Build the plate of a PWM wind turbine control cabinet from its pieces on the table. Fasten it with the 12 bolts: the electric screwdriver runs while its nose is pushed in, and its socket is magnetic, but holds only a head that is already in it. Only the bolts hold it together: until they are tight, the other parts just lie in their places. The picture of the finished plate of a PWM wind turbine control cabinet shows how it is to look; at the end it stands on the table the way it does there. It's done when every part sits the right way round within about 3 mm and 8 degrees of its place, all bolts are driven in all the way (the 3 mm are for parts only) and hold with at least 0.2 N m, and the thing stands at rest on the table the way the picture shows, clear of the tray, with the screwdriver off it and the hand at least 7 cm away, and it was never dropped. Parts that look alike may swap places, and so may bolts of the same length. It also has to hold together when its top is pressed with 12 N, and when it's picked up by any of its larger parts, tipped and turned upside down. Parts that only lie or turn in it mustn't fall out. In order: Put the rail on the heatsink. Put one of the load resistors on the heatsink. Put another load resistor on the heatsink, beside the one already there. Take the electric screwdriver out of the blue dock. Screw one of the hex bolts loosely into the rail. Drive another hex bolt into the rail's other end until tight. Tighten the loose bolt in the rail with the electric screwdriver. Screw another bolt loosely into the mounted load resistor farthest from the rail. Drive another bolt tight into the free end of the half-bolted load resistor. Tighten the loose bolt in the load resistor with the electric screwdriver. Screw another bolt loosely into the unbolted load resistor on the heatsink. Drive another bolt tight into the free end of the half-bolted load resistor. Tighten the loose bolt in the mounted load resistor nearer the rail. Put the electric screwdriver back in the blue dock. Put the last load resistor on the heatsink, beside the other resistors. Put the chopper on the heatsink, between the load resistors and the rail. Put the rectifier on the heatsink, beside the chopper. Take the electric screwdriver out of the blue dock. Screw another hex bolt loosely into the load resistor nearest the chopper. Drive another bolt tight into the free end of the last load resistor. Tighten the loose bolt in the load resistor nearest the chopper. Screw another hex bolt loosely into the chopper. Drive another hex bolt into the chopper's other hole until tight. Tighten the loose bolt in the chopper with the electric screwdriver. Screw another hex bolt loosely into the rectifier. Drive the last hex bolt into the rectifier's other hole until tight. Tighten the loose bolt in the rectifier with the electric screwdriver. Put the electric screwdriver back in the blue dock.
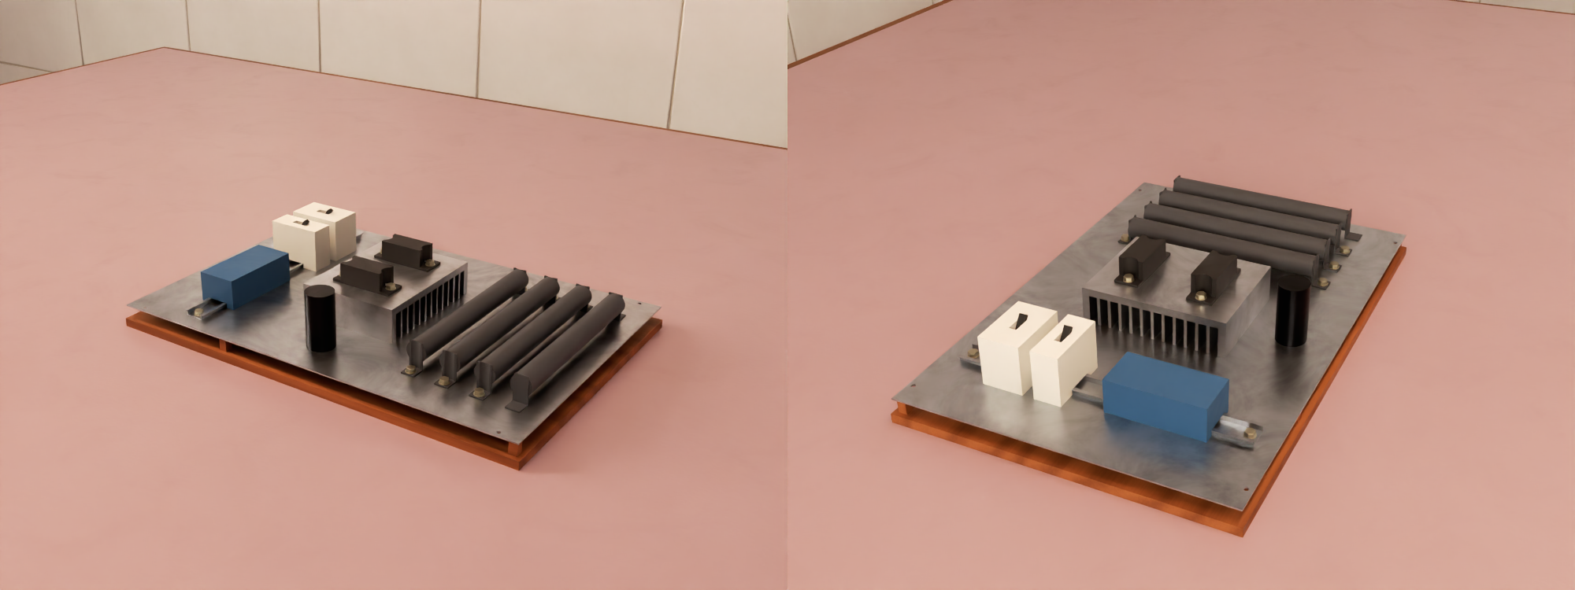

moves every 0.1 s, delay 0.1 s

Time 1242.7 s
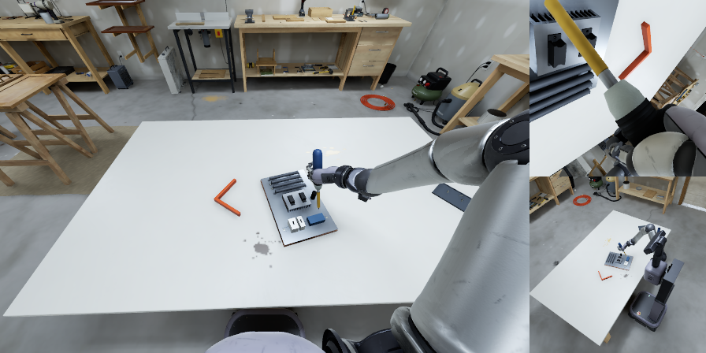C550 R547619357503537593406532490000t514555598i517561605m504533601r489549602e567530280 E500550

hold
Rt502517489
Rt502518488
Rm501495498
Rt502515490
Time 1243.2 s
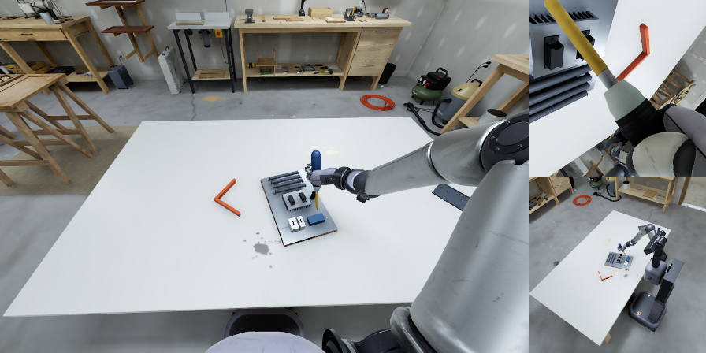C550 R546620356501536593406532489000t514555598i517561605m504533601r489549602e567531280 E500550

Rt502514491m501494497
Rm501493496
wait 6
R499498501
R499498504501500500500
R501495513505500502500t501514492e507508504
